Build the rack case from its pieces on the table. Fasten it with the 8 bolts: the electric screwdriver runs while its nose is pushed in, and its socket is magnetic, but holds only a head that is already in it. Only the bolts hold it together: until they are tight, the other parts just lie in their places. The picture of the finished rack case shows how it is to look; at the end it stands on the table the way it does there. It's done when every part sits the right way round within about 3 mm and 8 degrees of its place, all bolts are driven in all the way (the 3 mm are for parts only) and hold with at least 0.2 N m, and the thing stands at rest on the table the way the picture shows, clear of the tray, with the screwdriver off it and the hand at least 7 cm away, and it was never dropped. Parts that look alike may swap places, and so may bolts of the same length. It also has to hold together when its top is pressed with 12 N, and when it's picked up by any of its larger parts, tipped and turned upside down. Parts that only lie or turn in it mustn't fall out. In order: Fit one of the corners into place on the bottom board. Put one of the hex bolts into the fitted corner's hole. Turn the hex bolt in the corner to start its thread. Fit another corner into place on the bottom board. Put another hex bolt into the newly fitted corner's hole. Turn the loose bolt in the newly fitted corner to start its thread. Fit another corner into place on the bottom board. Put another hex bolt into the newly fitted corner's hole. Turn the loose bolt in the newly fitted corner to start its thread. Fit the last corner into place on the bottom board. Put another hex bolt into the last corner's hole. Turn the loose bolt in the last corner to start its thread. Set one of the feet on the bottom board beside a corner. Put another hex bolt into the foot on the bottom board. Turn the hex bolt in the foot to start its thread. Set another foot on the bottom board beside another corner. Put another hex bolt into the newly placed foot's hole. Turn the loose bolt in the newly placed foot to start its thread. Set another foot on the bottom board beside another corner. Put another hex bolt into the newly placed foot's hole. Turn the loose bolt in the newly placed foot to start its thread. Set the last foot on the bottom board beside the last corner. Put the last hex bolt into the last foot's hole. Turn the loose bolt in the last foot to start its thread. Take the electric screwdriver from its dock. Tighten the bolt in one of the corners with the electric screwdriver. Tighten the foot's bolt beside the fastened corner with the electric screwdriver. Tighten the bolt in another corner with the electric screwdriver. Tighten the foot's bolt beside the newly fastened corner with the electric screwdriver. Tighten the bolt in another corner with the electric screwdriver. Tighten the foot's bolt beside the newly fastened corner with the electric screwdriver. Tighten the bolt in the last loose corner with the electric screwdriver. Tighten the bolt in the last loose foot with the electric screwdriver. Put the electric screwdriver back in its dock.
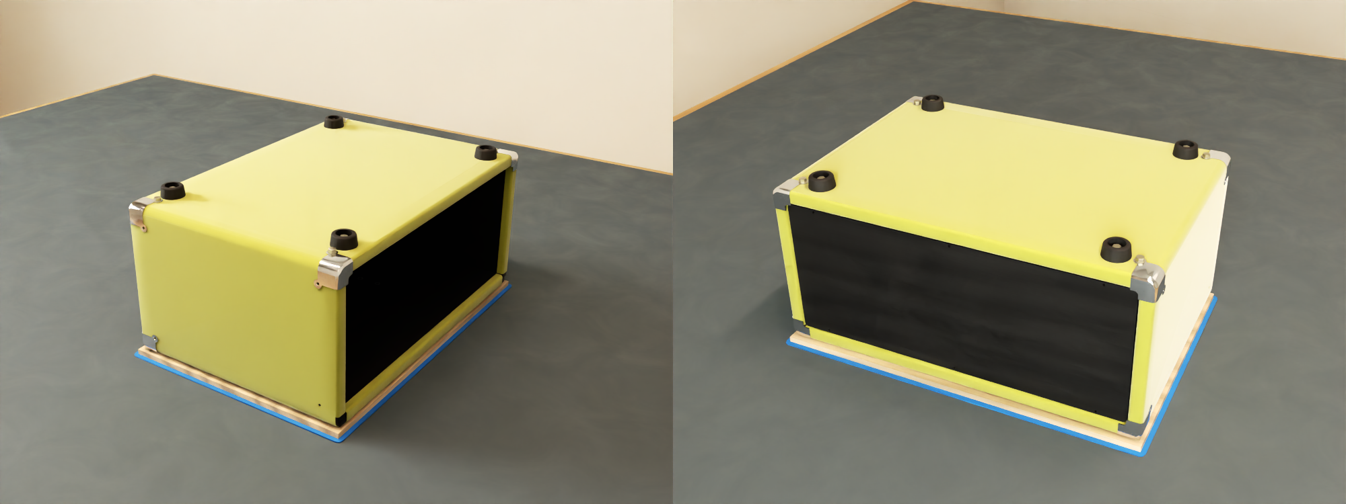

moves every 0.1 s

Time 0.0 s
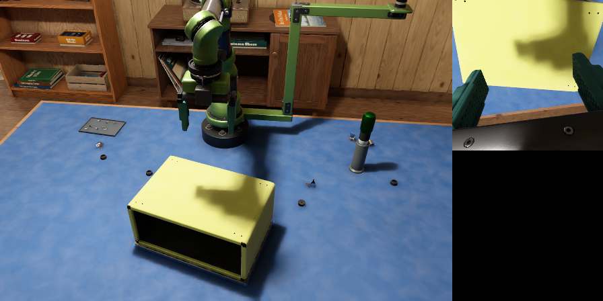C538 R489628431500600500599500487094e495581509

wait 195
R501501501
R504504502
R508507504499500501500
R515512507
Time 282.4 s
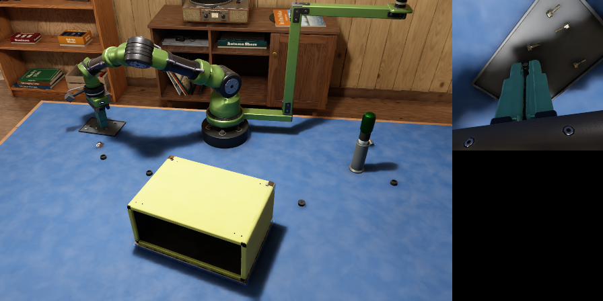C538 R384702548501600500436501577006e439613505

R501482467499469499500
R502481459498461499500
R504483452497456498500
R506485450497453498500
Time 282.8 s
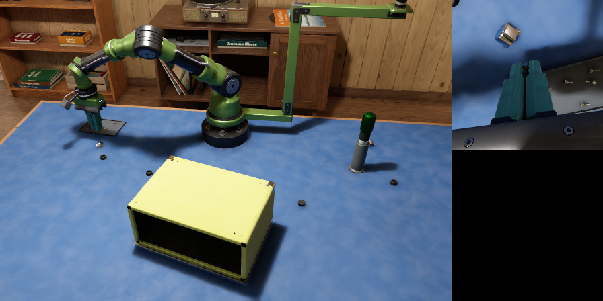C538 R385694530504600498404504527006e446605504

R508488450497452499500
R510490450497452499500
R511491451497452499500
R512491453497452499500
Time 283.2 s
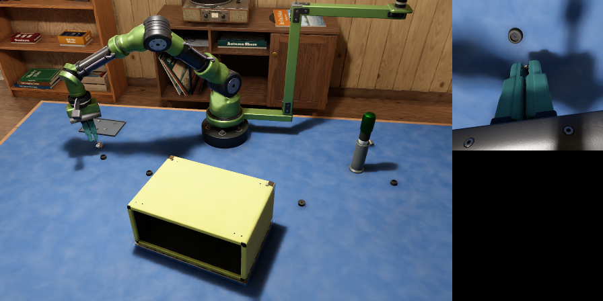C538 R388690508507600497410505456006e453599503

R515491454497452499500
R517490454496452500500
R518490455496452500500
R519489457496452500500
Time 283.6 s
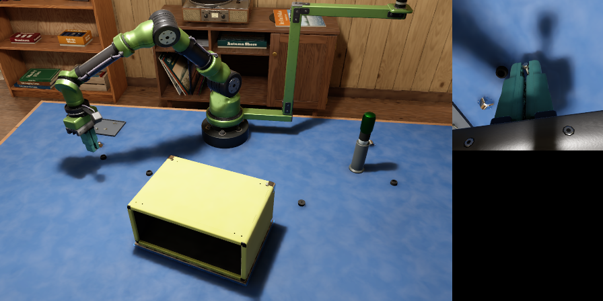C538 R395686488509600498463502407006e459595503

R522490458496452500500
R524490459497452500500
R526489460497452500500
R527487461496453500500
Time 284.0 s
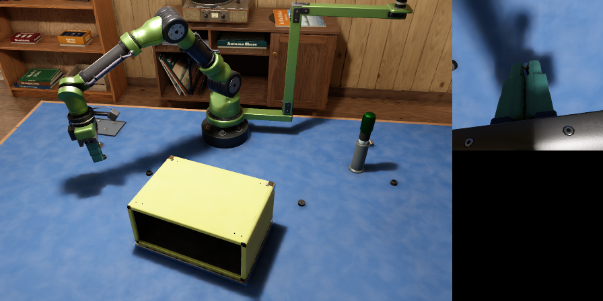C538 R406681470510600500535497406006e463593502

R528487462496453500500
R529488463496452500500
R530487465496452501500
R532486466497452501500
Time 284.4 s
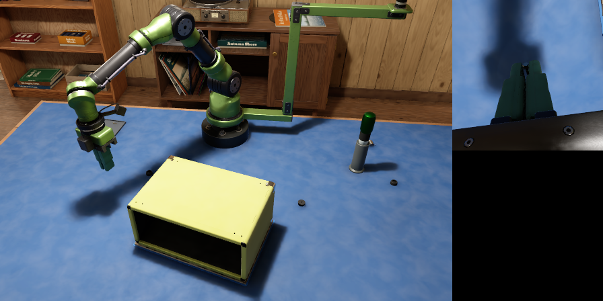C538 R418675454508600501588493453006e467591502

R534486468497452501500
R535486470497452501500
R537485471497452501500
R537484472497452501500
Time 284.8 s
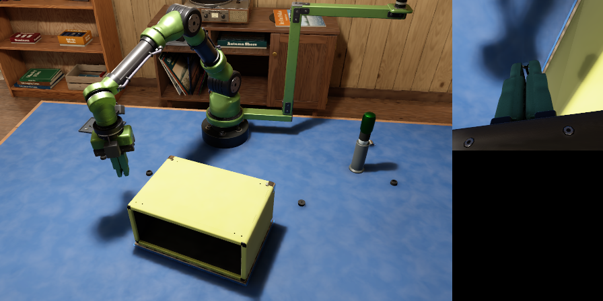C538 R434668440505600502597494524006e472589501

R538485475497452501500
R538489477497453502500
R536494479497457502500
R532500483498462502500
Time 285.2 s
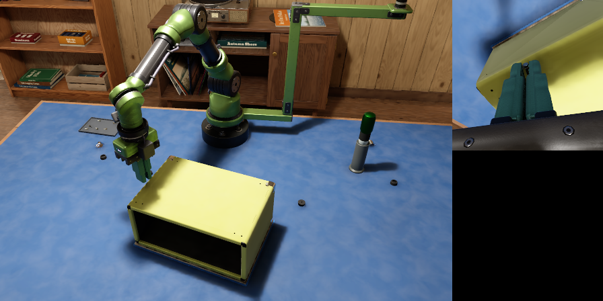C538 R450665430501600501560498580006e476588500

R525506488499471501500
R516511492499481501500
R509511496499490500500
R504508499
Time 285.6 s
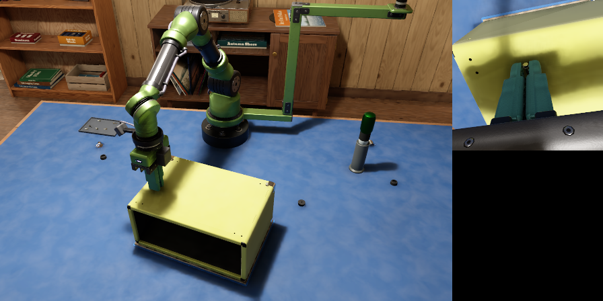C538 R456668427500600500538500592006e477589499

R501504499500499500500
R500502500500500500506
hold
hold
